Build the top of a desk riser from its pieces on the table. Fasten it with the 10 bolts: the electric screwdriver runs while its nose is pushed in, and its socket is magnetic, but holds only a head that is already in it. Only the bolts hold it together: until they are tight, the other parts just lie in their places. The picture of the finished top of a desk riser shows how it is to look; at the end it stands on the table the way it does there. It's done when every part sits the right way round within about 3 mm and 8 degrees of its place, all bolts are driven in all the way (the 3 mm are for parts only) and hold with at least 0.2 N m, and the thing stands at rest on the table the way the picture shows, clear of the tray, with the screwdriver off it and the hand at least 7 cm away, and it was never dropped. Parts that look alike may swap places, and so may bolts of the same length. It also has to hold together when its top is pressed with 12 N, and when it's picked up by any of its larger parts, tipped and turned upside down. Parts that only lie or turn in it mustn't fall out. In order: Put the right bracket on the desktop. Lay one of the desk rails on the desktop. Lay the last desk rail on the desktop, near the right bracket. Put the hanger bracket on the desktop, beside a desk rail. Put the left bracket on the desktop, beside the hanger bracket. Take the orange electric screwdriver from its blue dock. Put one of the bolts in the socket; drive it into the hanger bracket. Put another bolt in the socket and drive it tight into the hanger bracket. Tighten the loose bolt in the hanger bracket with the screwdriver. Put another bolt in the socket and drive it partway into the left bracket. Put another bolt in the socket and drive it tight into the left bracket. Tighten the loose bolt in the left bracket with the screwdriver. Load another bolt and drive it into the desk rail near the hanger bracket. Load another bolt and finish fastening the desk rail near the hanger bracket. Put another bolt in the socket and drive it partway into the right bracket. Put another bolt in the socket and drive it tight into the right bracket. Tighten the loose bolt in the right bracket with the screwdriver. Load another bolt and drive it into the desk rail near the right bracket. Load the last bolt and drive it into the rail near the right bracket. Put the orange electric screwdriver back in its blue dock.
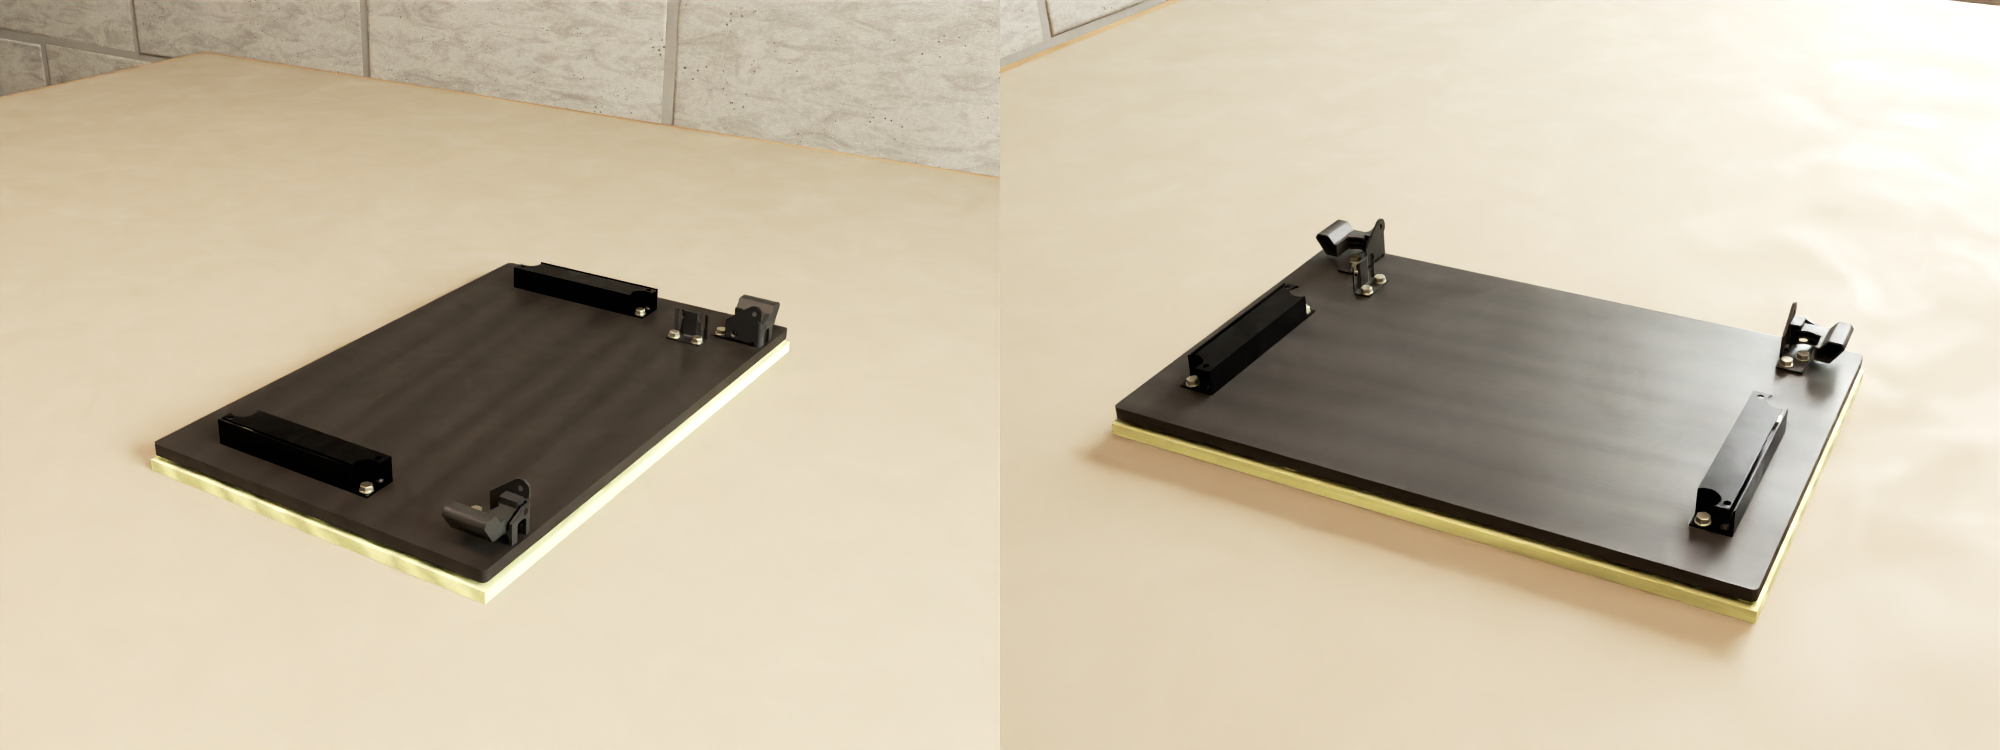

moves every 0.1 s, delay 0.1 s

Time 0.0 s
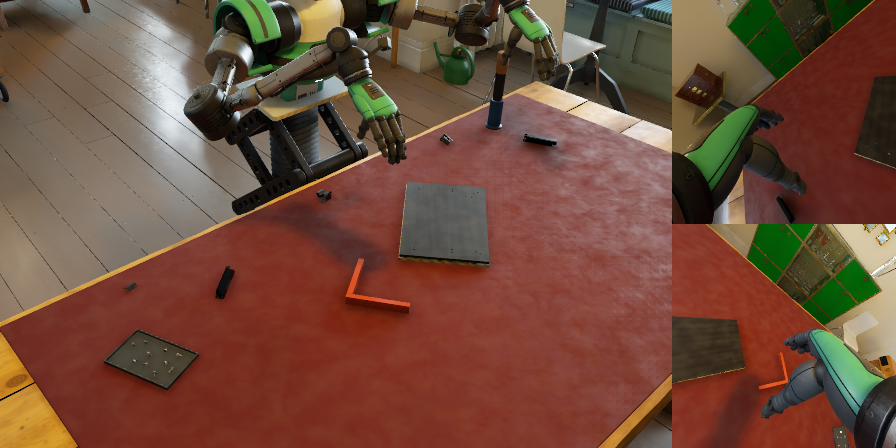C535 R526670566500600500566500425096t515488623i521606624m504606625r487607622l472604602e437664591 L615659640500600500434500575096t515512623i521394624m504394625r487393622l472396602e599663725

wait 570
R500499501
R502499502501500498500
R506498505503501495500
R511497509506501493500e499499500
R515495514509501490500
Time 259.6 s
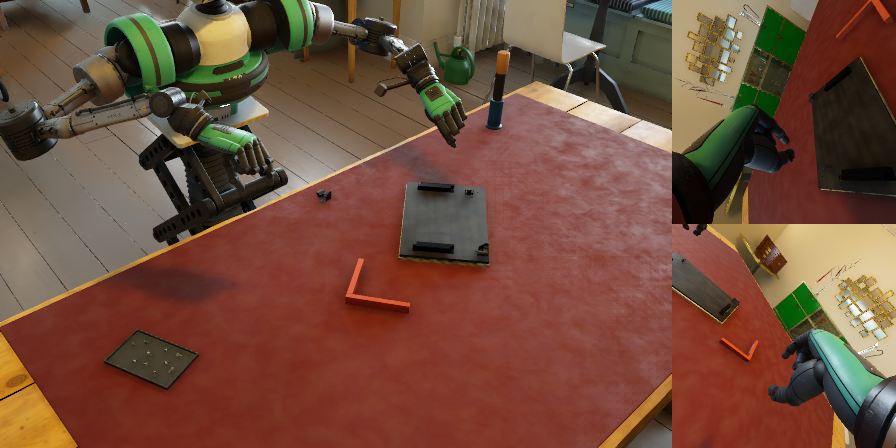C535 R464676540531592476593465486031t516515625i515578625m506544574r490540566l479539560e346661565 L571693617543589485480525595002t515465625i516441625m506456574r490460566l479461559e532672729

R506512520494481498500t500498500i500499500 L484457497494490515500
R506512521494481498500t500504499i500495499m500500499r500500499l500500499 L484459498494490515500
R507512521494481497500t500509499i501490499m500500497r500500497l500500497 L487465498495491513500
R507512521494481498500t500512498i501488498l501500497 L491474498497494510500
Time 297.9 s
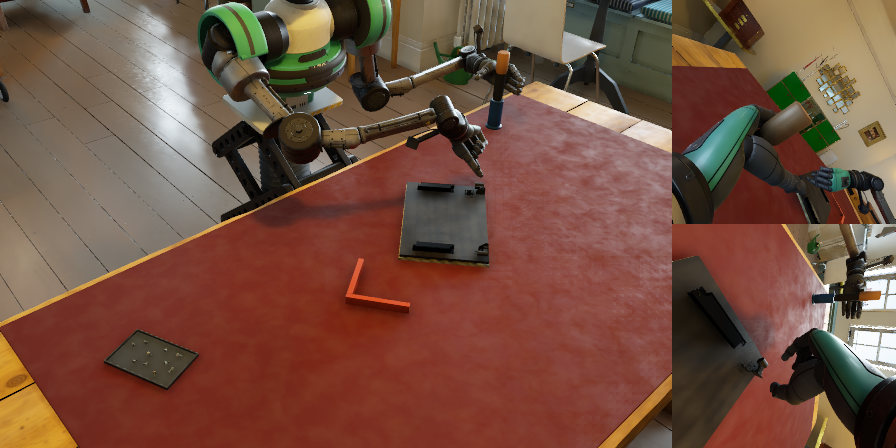C535 R591718623557580481508517598025t515519624i515574626m507543574r490540566l479539559e483682596 L617695707472495404404502528096t515512623i521394624m504394625r487393621l472396602e529718737

hold
hold
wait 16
Li501500500r500511502l500502501
Li502500500m501500500r500542495l502524507
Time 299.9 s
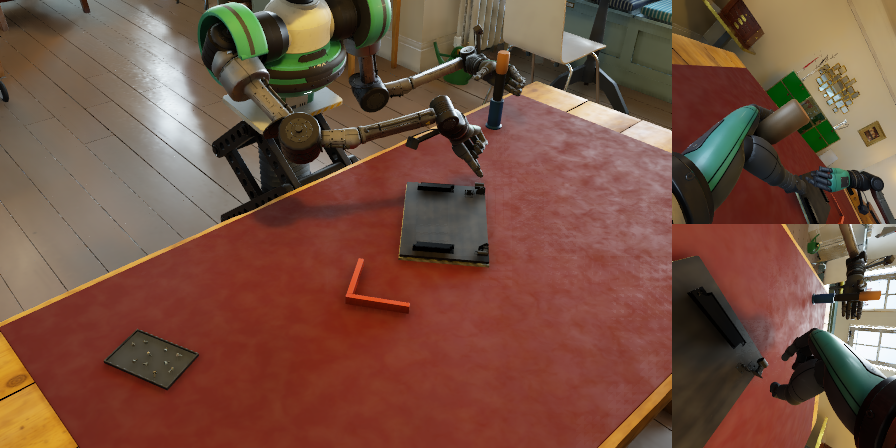C535 R591718623557580481508517598025t515519624i515574626m507543574r490540566l479539559e483682596 L617695706472495404404502528096t515512623i521394624m504394625r487393622l472396602e529718736

Li503500500m502500500r502564467l506554496
Lr503551447l507561468
Lr502522453l505539455
Ll501510465
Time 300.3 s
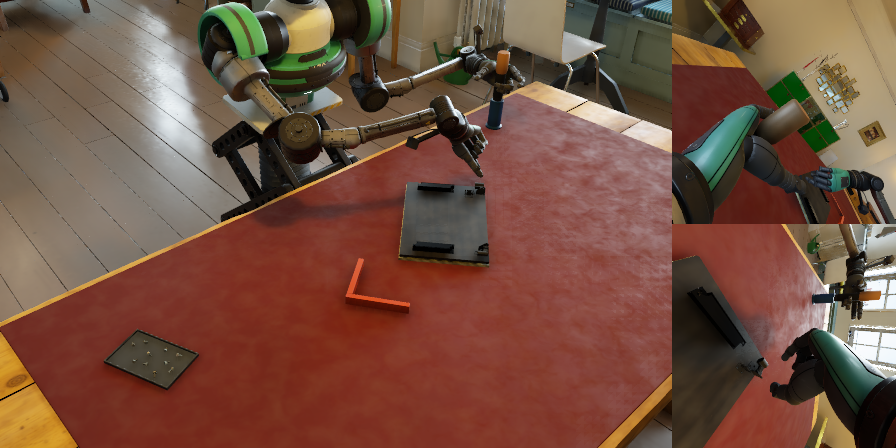C535 R591718623557580481508517598025t515519624i515574626m507543574r490540566l479539559e483682596 L617695706472495404404502528096t515512623i524395624m506394625r490460581l478459586e529718736

L499500500r500499490l500498481
Lr500497492
Lt500492502i500505501m500502500l501497487
Lt500489502i500508501m500505500r500497494l501497490
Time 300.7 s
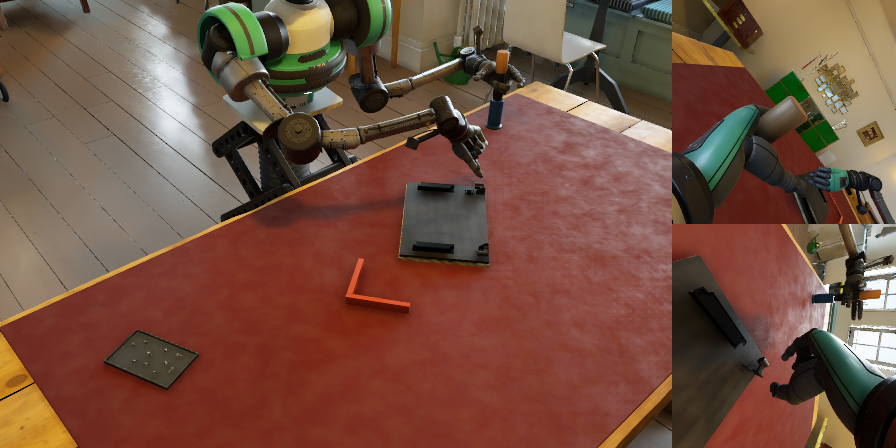C535 R591718623557580481508517598025t515519624i515574626m507543574r490540566l479539559e483682596 L617695705471494404404502529096t515512623i524395624m506394625r490463571l478464568e528718735

Li500507501r500497495l501497491
Lt500494500i500505500m500505500
Lt500496500i500505500m500505500
Lt500496500m500505500
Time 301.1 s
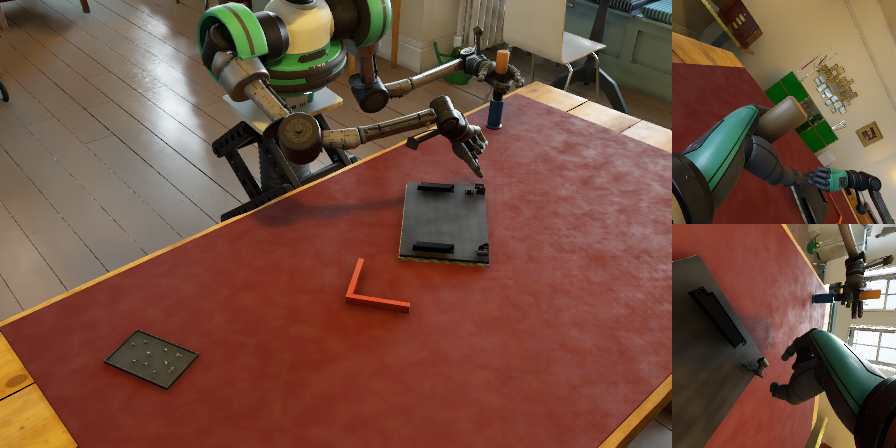C535 R591718623557580482508517598025t515519624i515574626m507543574r490540566l479539559e483682596 L617695705471493404404502529084t515500624i524404625m506400625r490463571l478464568e528718735

Lt500495500i500505500m500505500
Lt500495500i500505500m500505500
Lt500496500i500505500m500505500
Lt500496500i500505500m500505500
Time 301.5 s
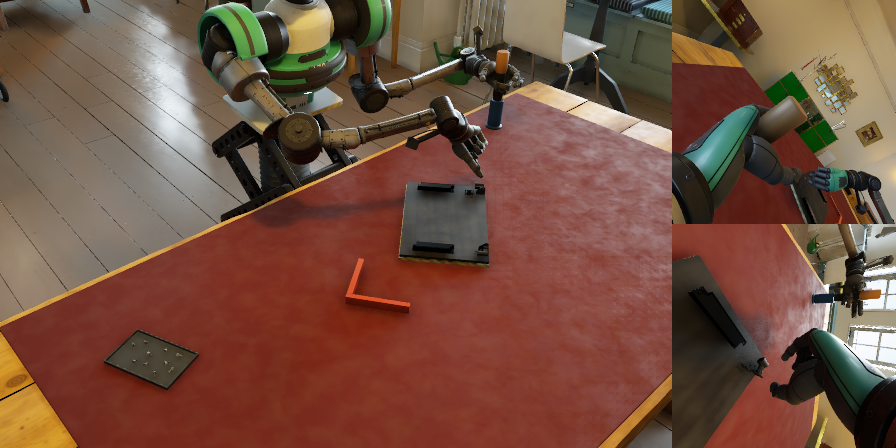C535 R591718623557580482508517598025t515519624i515574626m507543574r490540566l479539559e483682596 L617695705471493404404503529072t515495624i524410625m506406625r490463571l478464568e529718735

Lt500496500i500505500m500505500
Lt500496500i500505500m500505500
Lt500496500i500505500m500505500
Lt500496500i500505500m500505500
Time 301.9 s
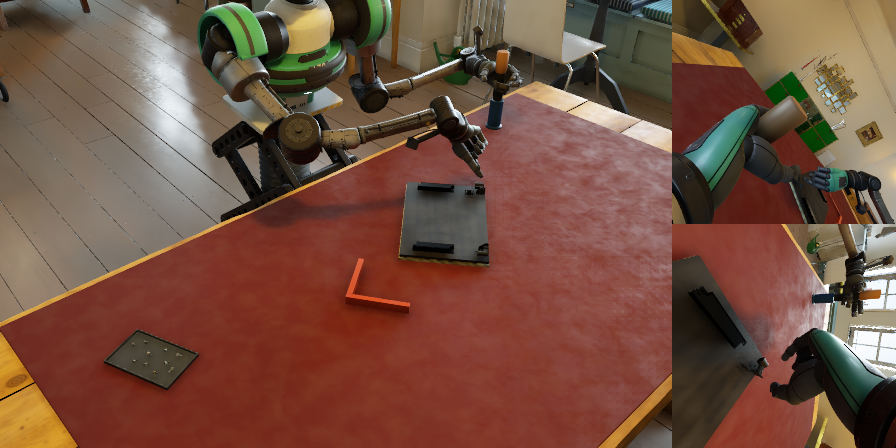C535 R591718623557580482508517598025t515519624i515574626m507543574r490540566l479539559e483682596 L617695705471493404404503529060t515490624i524417625m506413625r490463571l478464568e529718735

Lt500496500i500505500m500505500
Lt500496500i500505500m500505500
Lt500496500i500505500m500505500
Lt500496500i500505500m500505500
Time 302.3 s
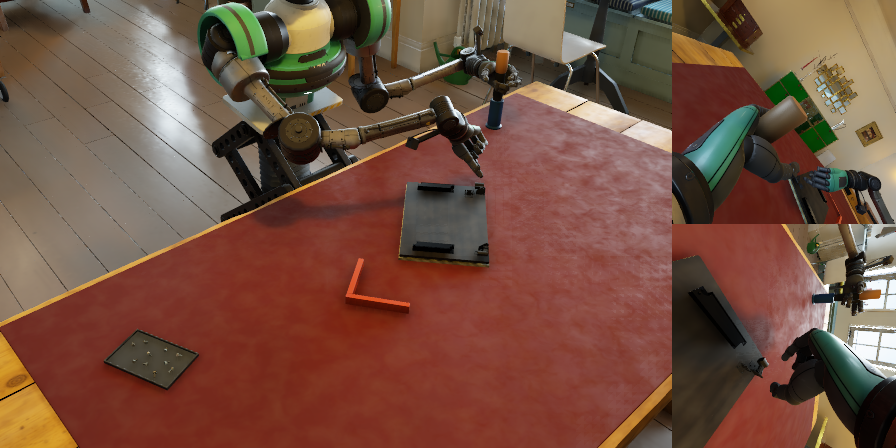C535 R591718623557580482508517598025t515519624i515574626m507543574r490540566l479539559e483682596 L617695705471493404404502529050t515486624i524423625m506419625r490463571l478464568e529718735

Lt500496500i500505500m500505500
Lt500496500i500505500m500505500
Lt500496500i500505500m500505500
Lt500496500i500505500m500505500
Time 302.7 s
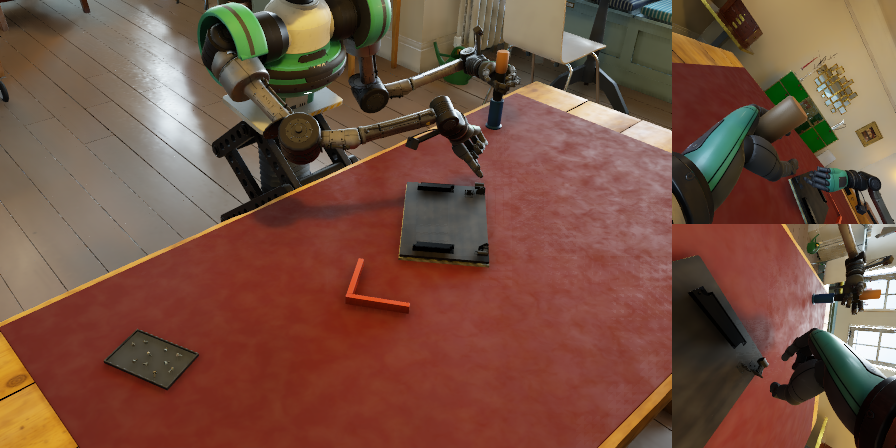C535 R591718623557580482508517598025t515519624i515574626m507543574r490540566l479539559e483682596 L617695705471493404404502529039t515481624i524429625m506425625r490463571l478464568e529718735

Lt500496500i500505500m500505500
Lt500495500i500505500m501505500
Lt500495500i500505500m501505500
Lt500495500i500505500m500505500
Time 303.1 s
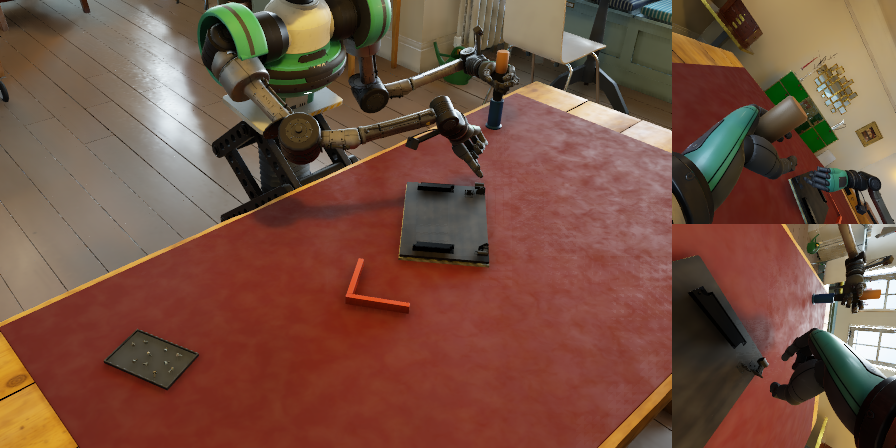C535 R591718623557580482508517598025t515519624i515574626m507543574r490540566l479539559e483682596 L617695705471493404404502529028t515476625i524435626m506431625r490463571l478464568e529718735

Lt500495500i500505500m500505500
Lt500495500i500506500m500505500
Lt500495500i500506500m500505500
Lt500495500i500506500m500505500
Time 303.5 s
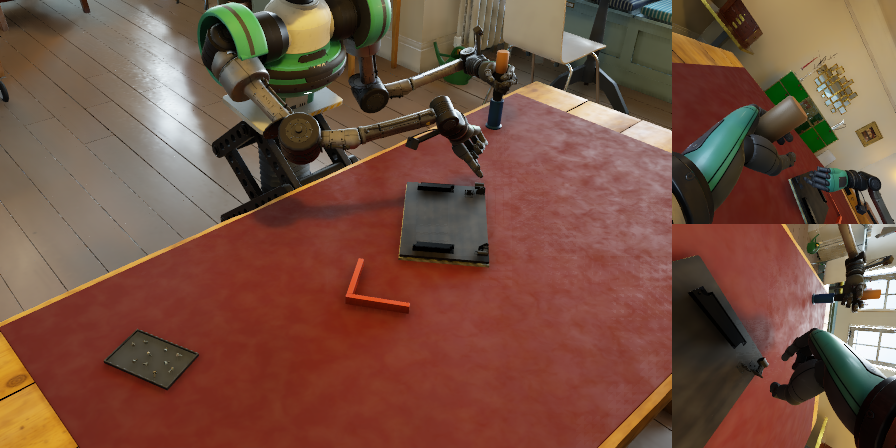C535 R591718623557580482508517598025t515519624i515574626m507543574r490540566l479539559e483682596 L617695705471493404404502529015t515470625i524442626m507438625r490463571l478464568e529718735

Lt500495500i500506500m500505500
Lt500500499i500505500m500505500
Lt500501500m500506500
Lt500502500m500506500
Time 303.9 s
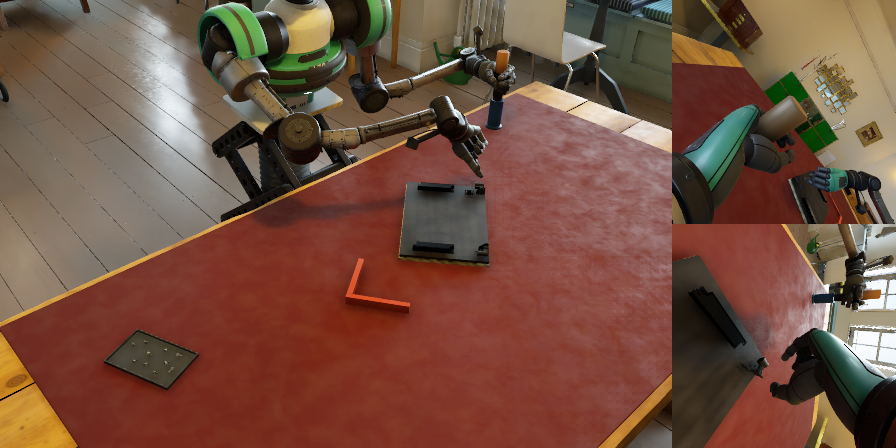C535 R591718623557580482508517598025t515519624i515574626m507543574r490540566l479539559e483682596 L617695705471493404404502529006t515467624i524448626m506444626r491463571l478464568e529718735

Lt500498500i499504499m500501499
Lt501490498i498507498m499502498r500498494
Lt502484495i498509497m499504497
Lt502484494i498509496m499505497
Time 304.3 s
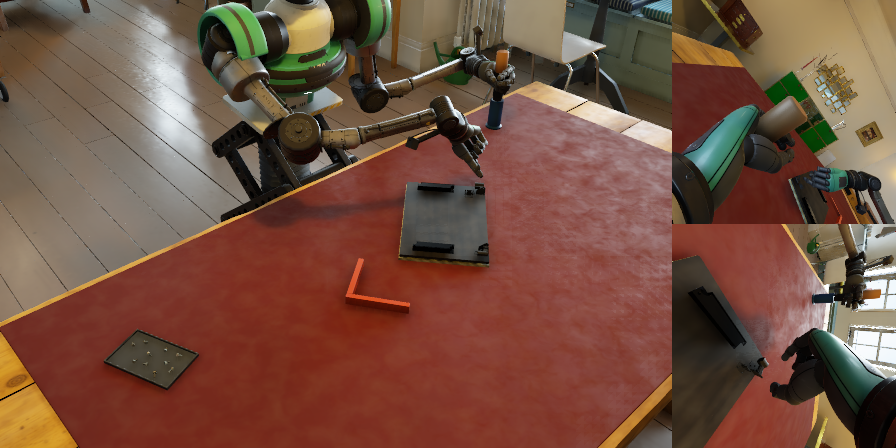C535 R591718623557580482508517598025t515519624i515574626m507543574r490540566l479539559e483682596 L617695705471493404404502529000t515463624i523451625m506448624r491463571l478464568e528718735

Lt501489496i498508497r500498494
Lt501492497
Li497509496m500503499
Lr500498493
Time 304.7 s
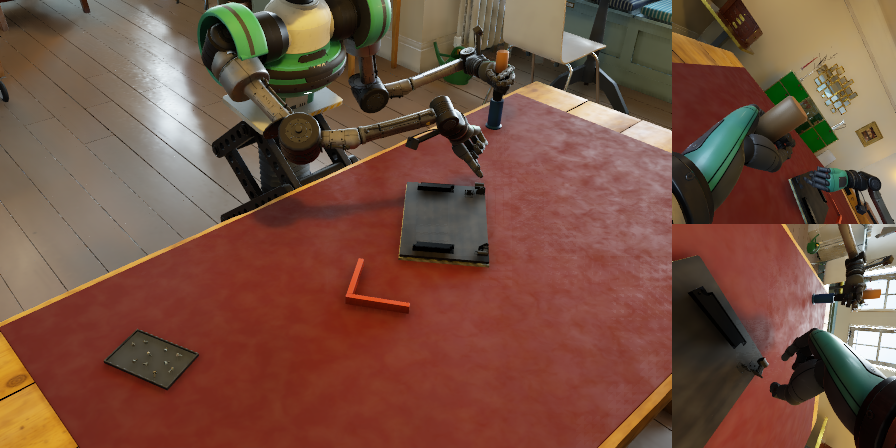C535 R591718623557580482508517598025t515519624i515574626m507543574r490540566l479539559e483682596 L617695705471493404404502529000t515459622i524453625m505451623r491464570l479464568e529718735

Lt501492497
Lt501491497
Li497507497
hold
Lt502491497
hold
Li497508496
hold
Li497508497
hold
L501501503t503483493i495512494m500507496
L501501501503499500500t504476489i494517492m499510494
